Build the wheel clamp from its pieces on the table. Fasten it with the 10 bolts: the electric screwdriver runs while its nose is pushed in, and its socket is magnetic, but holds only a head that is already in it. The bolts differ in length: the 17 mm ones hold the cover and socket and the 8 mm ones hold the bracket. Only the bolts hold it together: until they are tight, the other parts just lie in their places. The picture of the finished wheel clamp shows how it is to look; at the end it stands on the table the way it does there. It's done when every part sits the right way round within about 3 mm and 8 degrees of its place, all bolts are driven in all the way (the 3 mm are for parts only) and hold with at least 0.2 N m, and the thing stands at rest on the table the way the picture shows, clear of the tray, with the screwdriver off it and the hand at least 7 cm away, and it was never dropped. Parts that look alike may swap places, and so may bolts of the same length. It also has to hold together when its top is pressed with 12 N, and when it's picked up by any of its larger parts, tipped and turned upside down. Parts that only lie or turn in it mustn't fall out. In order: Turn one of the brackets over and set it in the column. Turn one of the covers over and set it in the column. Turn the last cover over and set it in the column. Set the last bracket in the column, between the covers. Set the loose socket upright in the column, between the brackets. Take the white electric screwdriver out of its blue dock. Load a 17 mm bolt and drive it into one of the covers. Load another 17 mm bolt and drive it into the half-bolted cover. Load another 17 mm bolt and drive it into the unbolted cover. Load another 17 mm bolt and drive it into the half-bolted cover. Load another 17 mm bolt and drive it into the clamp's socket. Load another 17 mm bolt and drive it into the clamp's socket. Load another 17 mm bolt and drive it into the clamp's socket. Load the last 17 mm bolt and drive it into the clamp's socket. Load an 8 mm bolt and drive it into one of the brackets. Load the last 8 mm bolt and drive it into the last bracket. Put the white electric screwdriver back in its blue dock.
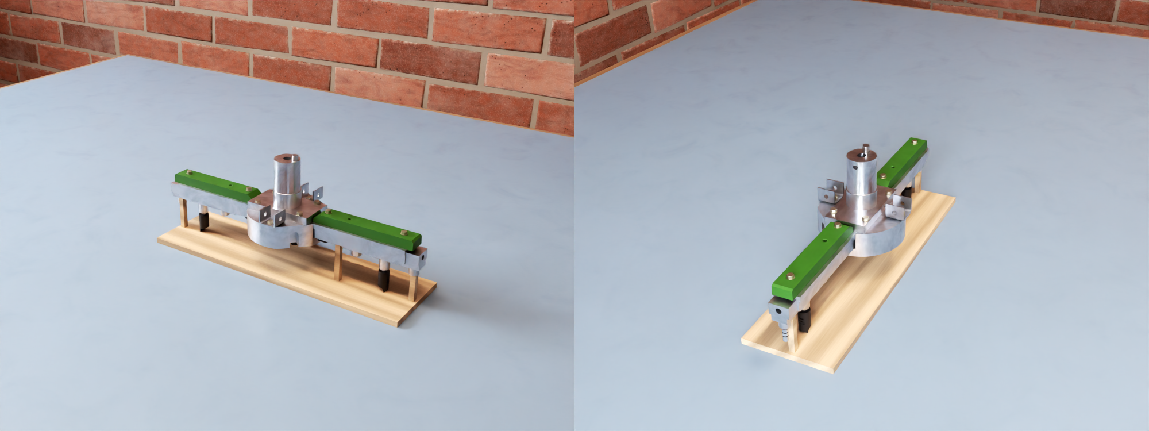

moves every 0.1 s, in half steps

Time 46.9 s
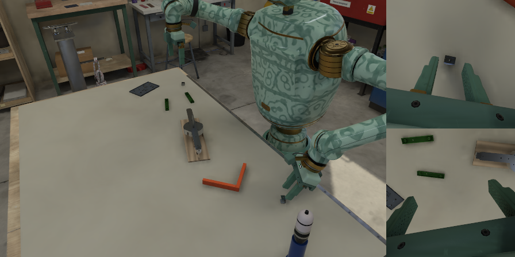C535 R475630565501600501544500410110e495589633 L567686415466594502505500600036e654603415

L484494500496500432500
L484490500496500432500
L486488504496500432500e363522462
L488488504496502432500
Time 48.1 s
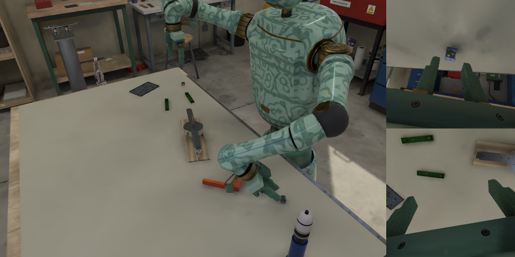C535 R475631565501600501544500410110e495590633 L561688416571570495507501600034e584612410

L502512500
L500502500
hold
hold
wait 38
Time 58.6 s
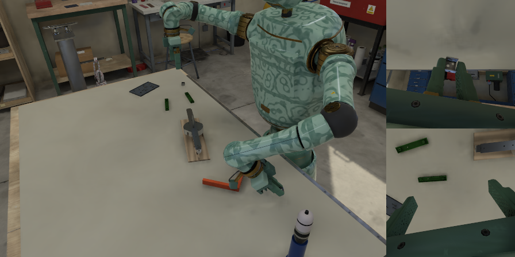C535 R472638566502600497521497402110e496595635 L563685420568573499509493599017e588611408

R486544508494546498460 L444470582545518519500
R488540508494542498460e510516514 L439478592549520523500
R488540508494544498460 L437478594549520529500
R486546508494548496465 L437478592547520531500
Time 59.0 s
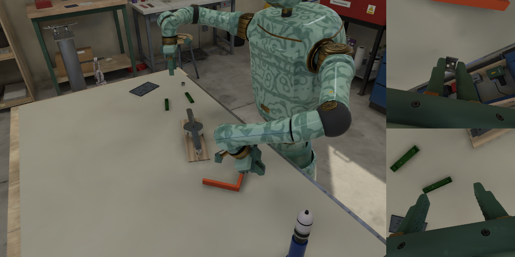C535 R469647568503600492486492401055e498599638 L550680439556581516527464589017e585612409

R484554510494554494500 L437480592545522533500
R482560511492560494500 L437480594545522535500
R480562511492562492500 L435478594543522537500
R480560511492562492500 L435476594539522539500
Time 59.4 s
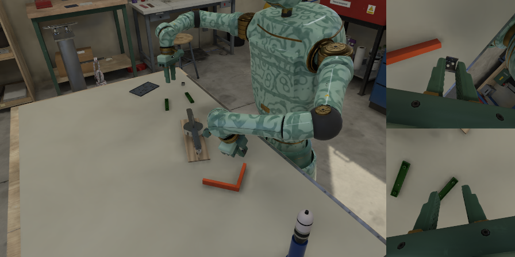C535 R466661571503599486445490417035e500605641 L536675458540585535552448567017e581616412

R480560511492564490500 L433476592537524543500
R480562511492564490500 L435476592535524545500
R480562511492562488500 L435474592533522545500
R480562511492562488500 L435474594531522547500e475540527
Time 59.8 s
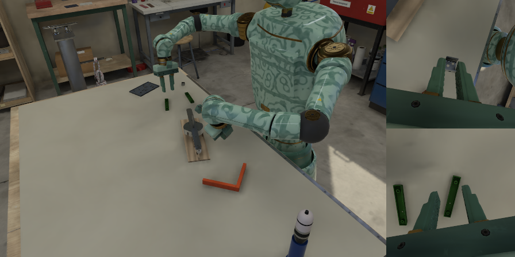C535 R461675573504598479412493453035e501610642 L522670478521584551578455543017e575622416

R482562511494560488500 L433474592527520551500
R486560508494550488500 L433474590525520551500
R490556502496532492500 L435476590523520553500
R494550498498516498500 L444490580519516549500
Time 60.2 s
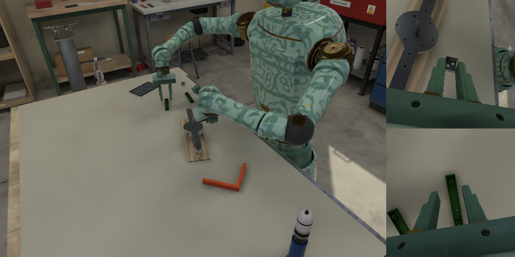C535 R458688574504596474401500487035e501615641 L508664498500577564596481522017e568629423

R500540496 L456512561515510536500
R502526496500502500500 L471532537509506524500
R502512498 L487546518
R500502500 L496548506502500504500
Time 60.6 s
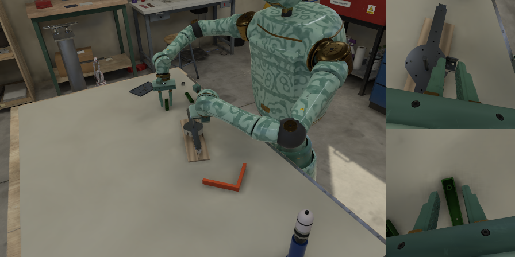C535 R458695574503596473400501490035e501618640 L502670507490571570599498515017e567636429

L500544502
L500532500
L500516500
hold
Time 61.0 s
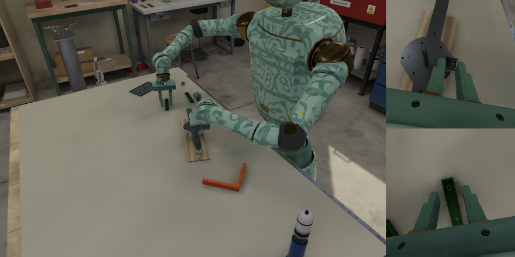C535 R458695574503596474400501490035e501618640 L501677507490570570599499515017e568640430

hold
hold
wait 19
L500502500
L500504500498502502500
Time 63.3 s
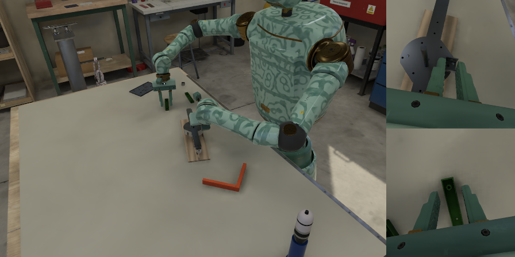C535 R458694574503596473400501490035e501618640 L501677507490571570599499516017e568640430

hold
hold
L502504500
L502506500
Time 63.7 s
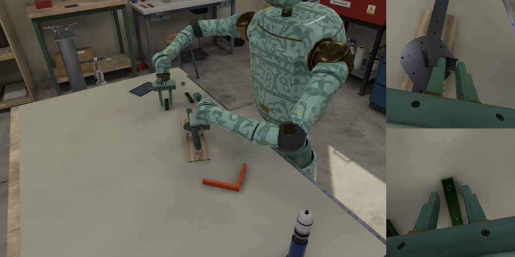C535 R458694574503596473400501490035e501618640 L501678507490571570599500515017e568640430

hold
L500502500
hold
L502500500
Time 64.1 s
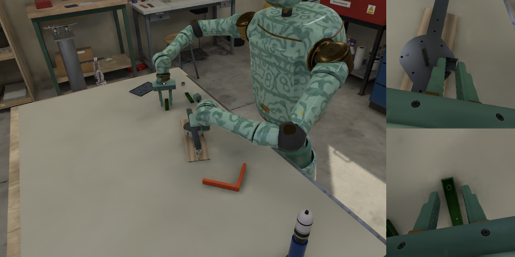C535 R458694574503596473400501490035e501618640 L501679507490571570599500515017e568640430

hold
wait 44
L502500500500500500515
L502500500500500500508
hold
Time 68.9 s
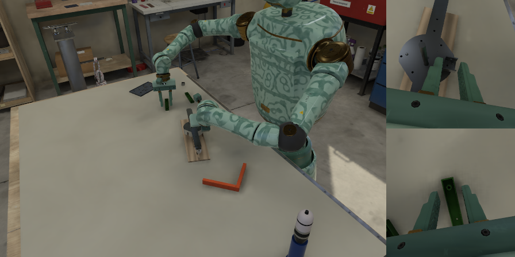C535 R458694574503596474400501490035e501618640 L501679507490571570599500515025e568640430

R502504500 L500490496
R502510498 L502476492
R502512494 L502464486
R502512494 L503456482
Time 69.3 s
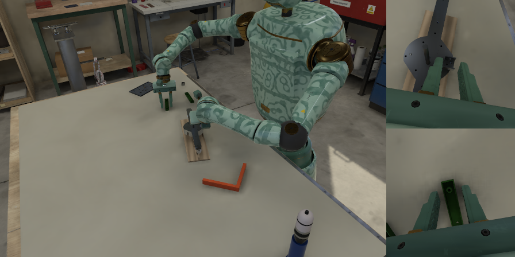C535 R458697573503596473400501490035e500618639 L502673505489571570599500515025e568638428

R502510496 L503458482
L504464486
L504478494
hold
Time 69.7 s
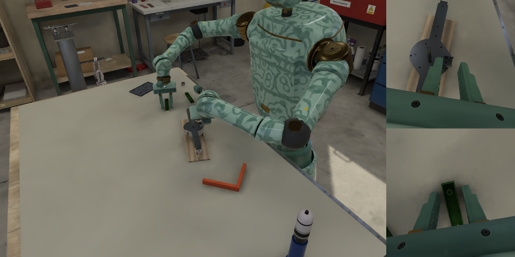C535 R459698573503596474400501490035e500619639 L502667502489571570599500515025e569634426

L500498500
R502498500500498502465
hold
R502500502500500500500
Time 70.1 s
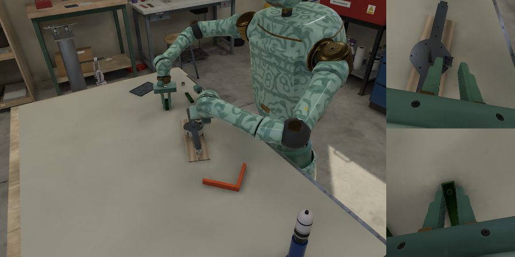C535 R459698573503596473401500489017e500619639 L502667502490571570599500515025e569634426

R500500500
hold
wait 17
R500498500
R500482500 L502490492504502510500
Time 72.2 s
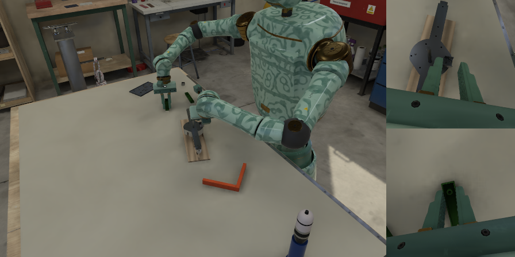C535 R459698573503596473401500490017e500619639 L502667502490571570599500515025e569634426

R502462498498502500500 L503480480509504522506
R511448478492512492500 L505466468517508538500
R519444453485526482500 L507458460521510551500
R528450431477538473500e492496492 L505452454522508557500
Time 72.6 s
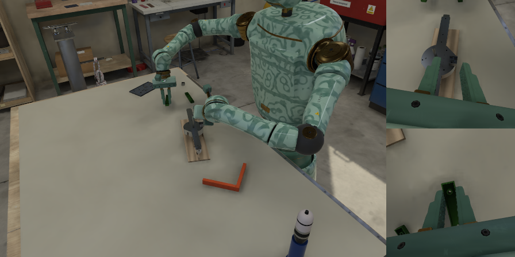C535 R461688567506594467400506499017e500617640 L503661496476558578596525511031e579638421

R530456419473546469500 L505450452520506561500
R532460413471546463500 L507448452518502563500
R535460411473544461500 L509446450516498564500
R533460411473544457500 L509448450514496564500
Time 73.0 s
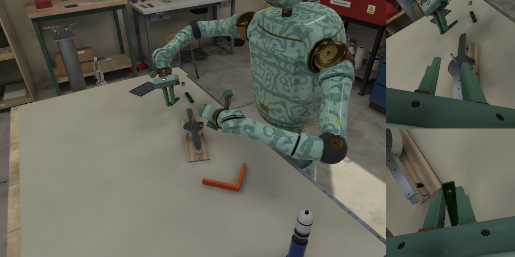C535 R468678548514583446410534529017e498619637 L504650485456531584575564515031e596644417

R533460411475542455500 L507450452512494560500
R532460413475538451500 L497460474509492548500
R534458413475536449500 L486474502505494534500
R532458413477534447500 L481486521503498518500
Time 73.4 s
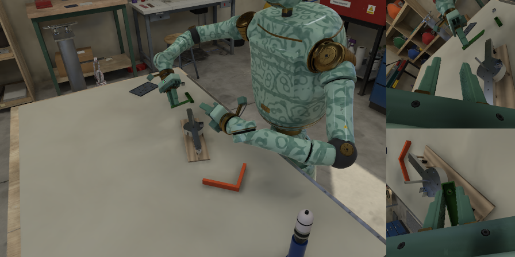C535 R475669528522565427440568542017e496624631 L503641479445508583547585523031e603650420

R532458413480532445500 L481496527
R534458415480528443500 L487500520
R532458417480524443500e493532460
R532456415482520441500
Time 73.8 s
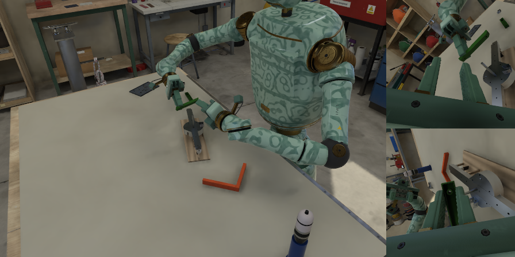C535 R482659509528542414484591539017e494631623 L500641483445506583545586524031e600652422

R532456417484518440500
R530458419484514440500
R526460423484510442500
R522468439487508452500
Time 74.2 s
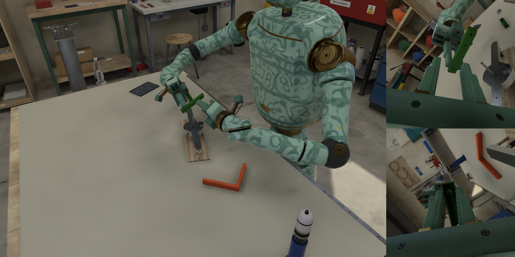C535 R488649491533517407529592528017e494640611 L500641483445506583545586524031e600652423

R515476458491506468500
R509486478495504482500
hold
R502500500
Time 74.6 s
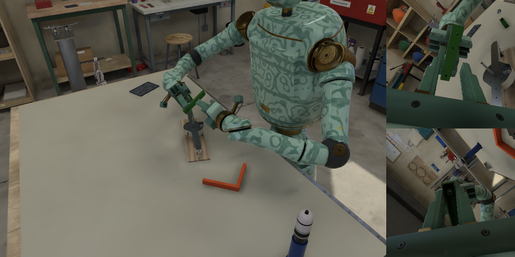C535 R490645485532508406545586523017e495644607 L500641483445506583545586524031e600652423

hold
hold
hold
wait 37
L496500510
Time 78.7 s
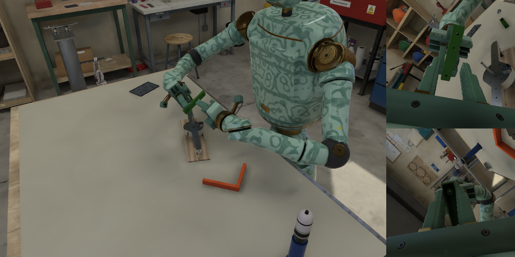C535 R490646485532508406545587523017e495644607 L500641483445506583545586524031e600652422

L487502522502500502500
L481502529
L481502529502500502500
L483502526
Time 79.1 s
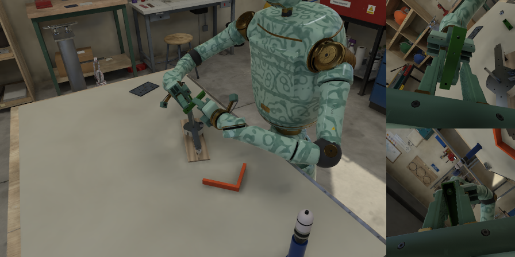C535 R490646485532508406545587523017e495644607 L496642489445504583544586525031e595654425

L487502520
L492500514
hold
hold
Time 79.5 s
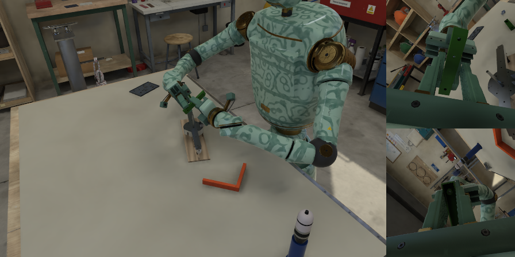C535 R490646485532508406545587522017e495644607 L495642491445504583544586525031e593655427

L502500500500500500469
hold
hold
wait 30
R500498500500500500515
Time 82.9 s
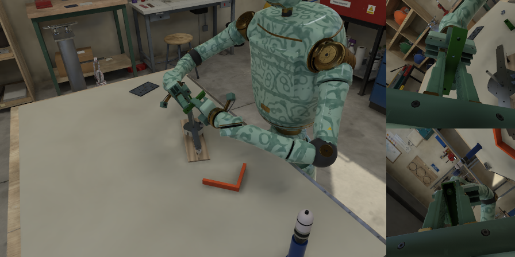C535 R490646485532508406545587523017e495644607 L495642491445504583544586525017e593655427

R500498500500500500514
hold
hold
R500498508
R491498528
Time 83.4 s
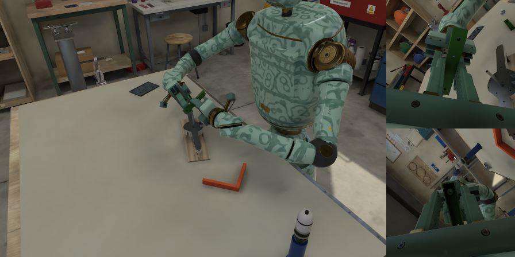C535 R490645485532508406545587523031e495644607 L495642491445504583544586525017e593655427

R485498548
R484500564506500500500
R486506576516500500500
R493516588530500499500
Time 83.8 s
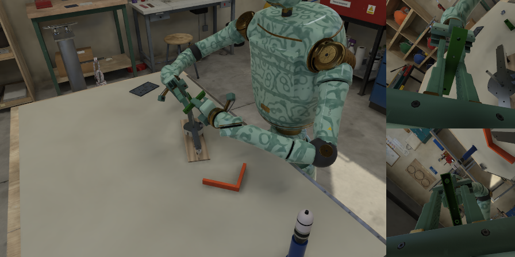C535 R486646498531514406545585527031e496639618 L495642491445504583544586525017e593655427

R499526598540502499514 L500502500496500496500
R501532602546504501500 L500510500490500486500
R503532604550506501500 L500520500481498473500
R501532606550506501500 L498532498471496461500
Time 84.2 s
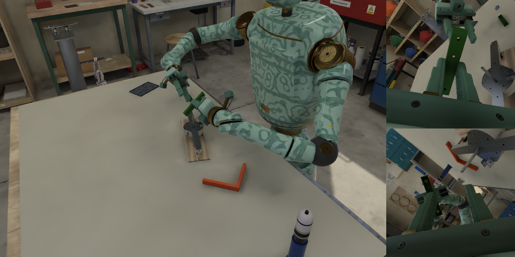C535 R486653520528543414546572551045e499624635 L495645492446516582553583519017e591650423

R499534608550508501500 L498538496465494453500
R499532608550510501500 L500540494461490449500e453432477
R501530610550510503500 L500540492461488449500
R501530612550512503500 L500538490459486451500
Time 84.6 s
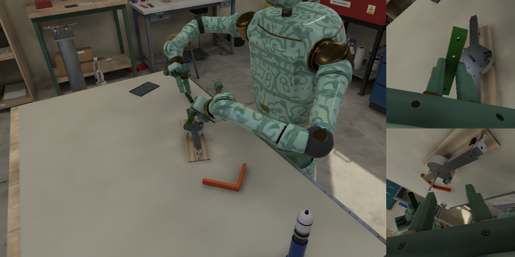C535 R486660543521571433550551570045e506613646 L494654491454555569579561503017e582636418

R499530612550512505500 L502536488457484453500
R499528612550514507500 L502536488457482455500
R499526614550514507500 L502536488457480457500
R499526614550516509500 L504532488457478457500
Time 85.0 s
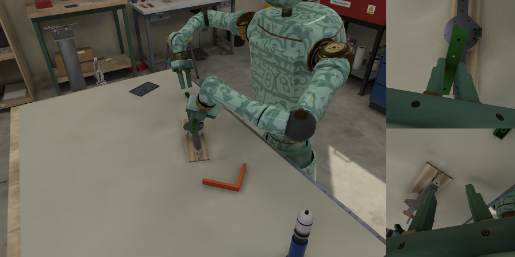C535 R486667568512591461556526579045e514607654 L495662488471586541595531500017e567622422

R499526612548516511500 L504530488455478459500
R501526608546516511500 L504530488453478463500
R501522596540514511500 L504534490457480469500
R500514572532510509500 L502542494469486477500
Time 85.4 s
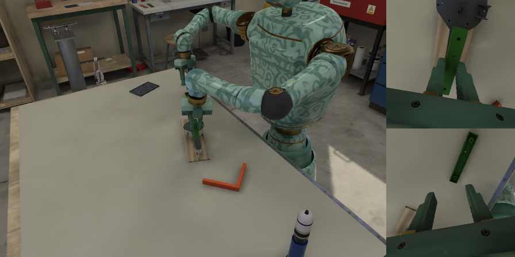C535 R486673591501600491564506577045e521603659 L495669485494600507599505511017e553611433

R499508546522508505500 L502546496482492487500
R499504522 L502542498492496496500
L502530500
L502514502
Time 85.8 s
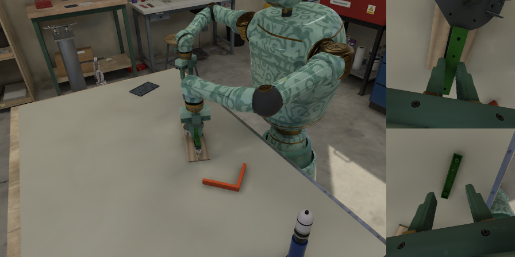C535 R485675597499600500567500574045e522603659 L495678484499600498599501515017e549613438

hold
hold
L500498500
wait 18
L502500500
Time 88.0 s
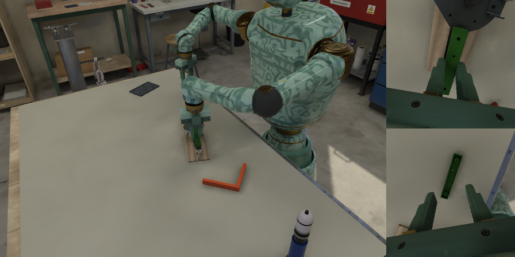C535 R485675597499600500567500575045e522603659 L495678485499600498599501515017e549613438

L502502500
L500504500
L500508500
L502508500
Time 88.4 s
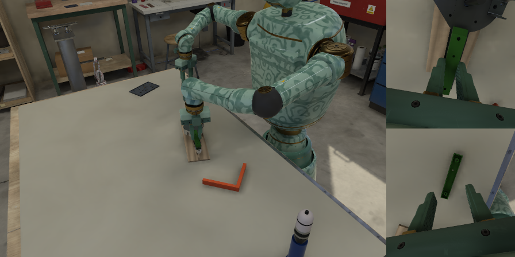C535 R485675597499600500567500575045e522603659 L495680485499600498599501515017e549614438

hold
hold
hold
hold
hold
L500500500
hold
hold
L500500500500500500500
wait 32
L502500498
